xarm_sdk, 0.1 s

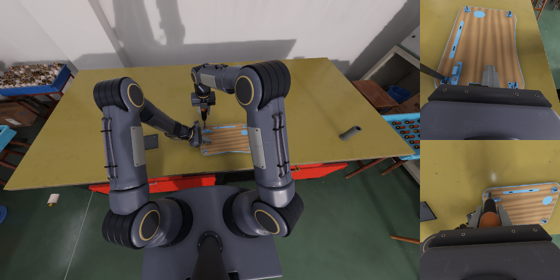R 545 -18 156, 1 0 -100, 0 -100 0, 34. L 444 -38 26, 0 -78 -63, -100 -1 0, 0. Base. Camera 39 -6 719, 51 -5 -86, -9 -100 0
right.set_servo_cartesian([544.5, -18.5, 155.9, -179.8, -0.8, -0.1])
right.set_gripper_position(266)
left.set_servo_cartesian([444.3, -38.0, 25.8, 179.7, -50.8, -89.5])
left.set_gripper_position(0)
base.move(0.0, 0.0, 0.0)

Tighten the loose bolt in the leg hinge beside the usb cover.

right.set_servo_cartesian([544.4, -19.2, 151.0, -179.7, -0.7, -0.1])
right.set_gripper_position(186)
left.set_servo_cartesian([443.9, -37.7, 20.2, 179.5, -50.1, -89.3])
base.move(0.0, 0.1, 0.0)
